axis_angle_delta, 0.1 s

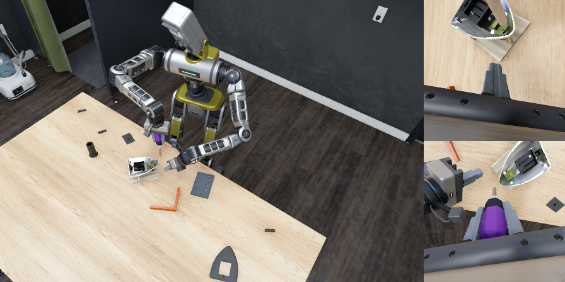R 469 -8 1021, 0 0 -100, 18 -98 0, 32. L 507 40 853, 17 -65 -74, -79 36 -50, 0. Base. Camera 1345 524 2222, -62 -19 -76, -35 94 5

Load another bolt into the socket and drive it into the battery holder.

right position: -1.4 2.2 -1.0; rotation: 0.85 0.50 0.13 0.2; gripper: 2.2
left position: -1.0 2.7 -0.8; rotation: 0.48 -0.46 -0.74 19.9; gripper: 0.3
base: 0.0 0.0 0.0
